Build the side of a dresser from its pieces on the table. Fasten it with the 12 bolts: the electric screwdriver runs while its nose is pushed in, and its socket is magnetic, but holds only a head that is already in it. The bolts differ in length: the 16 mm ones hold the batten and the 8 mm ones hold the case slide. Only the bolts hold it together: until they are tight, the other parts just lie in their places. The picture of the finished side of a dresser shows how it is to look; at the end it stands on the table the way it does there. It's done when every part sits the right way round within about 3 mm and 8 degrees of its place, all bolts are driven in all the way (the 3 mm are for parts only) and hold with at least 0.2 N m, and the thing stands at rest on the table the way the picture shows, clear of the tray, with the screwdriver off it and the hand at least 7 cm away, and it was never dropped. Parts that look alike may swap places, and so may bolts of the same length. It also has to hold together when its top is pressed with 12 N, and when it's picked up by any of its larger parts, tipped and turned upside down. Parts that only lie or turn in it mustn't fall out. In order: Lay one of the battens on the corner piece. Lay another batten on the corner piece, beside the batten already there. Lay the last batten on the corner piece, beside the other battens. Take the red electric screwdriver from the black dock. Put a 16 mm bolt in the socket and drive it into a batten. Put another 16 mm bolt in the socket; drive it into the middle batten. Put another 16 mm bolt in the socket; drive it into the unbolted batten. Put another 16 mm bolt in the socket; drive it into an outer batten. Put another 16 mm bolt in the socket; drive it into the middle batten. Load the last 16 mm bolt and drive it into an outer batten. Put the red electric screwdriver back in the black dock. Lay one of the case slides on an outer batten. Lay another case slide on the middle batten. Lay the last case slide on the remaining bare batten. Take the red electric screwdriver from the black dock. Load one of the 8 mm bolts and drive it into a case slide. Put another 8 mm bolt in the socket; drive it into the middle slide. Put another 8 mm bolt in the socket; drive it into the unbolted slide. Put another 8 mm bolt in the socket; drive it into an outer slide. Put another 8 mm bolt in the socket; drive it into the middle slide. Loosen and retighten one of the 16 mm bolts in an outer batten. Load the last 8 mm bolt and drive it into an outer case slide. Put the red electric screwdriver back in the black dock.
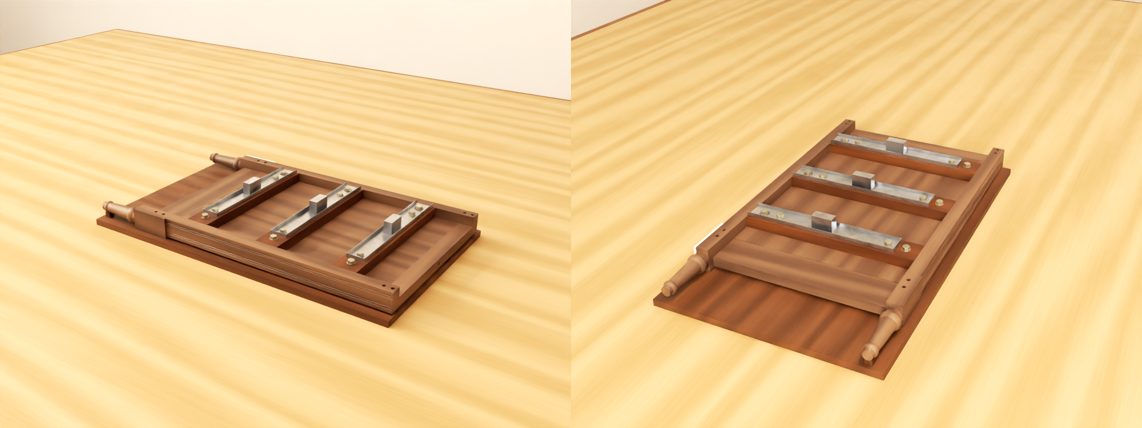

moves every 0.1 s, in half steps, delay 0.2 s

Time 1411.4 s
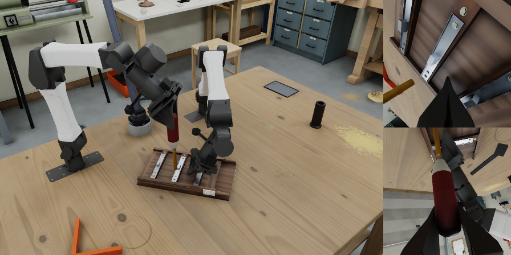C535 R483636448570570485522500598035 L491689452448581473582556508000

hold
hold
hold
hold
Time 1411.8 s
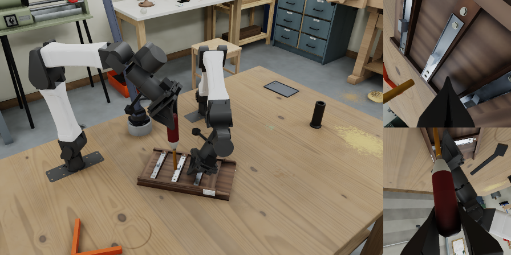C535 R483636448570570485522500598035 L491689452448581473582556508000

hold
hold
hold
hold
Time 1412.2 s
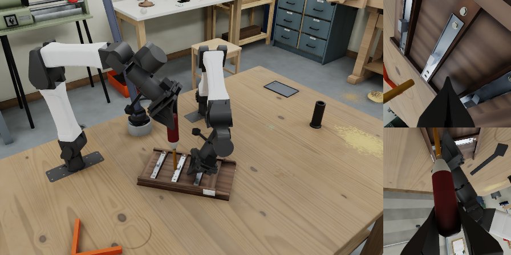C535 R483636448570570485522500598035 L491689452448581473582556508000

hold
hold
hold
hold
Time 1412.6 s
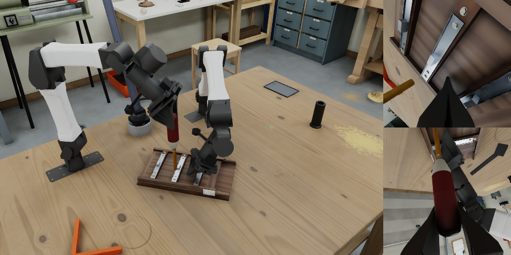C535 R483636448570570485522500598035 L491689452448581473582556508000

hold
hold
hold
hold
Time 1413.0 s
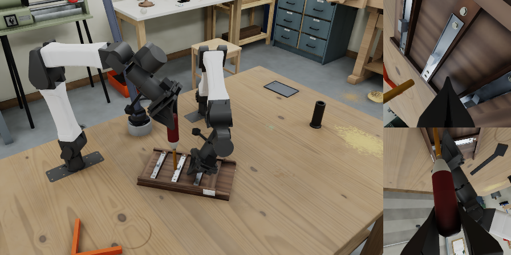C535 R483636448570570485522500598035 L491689452448581473582556508000

hold
hold
hold
hold
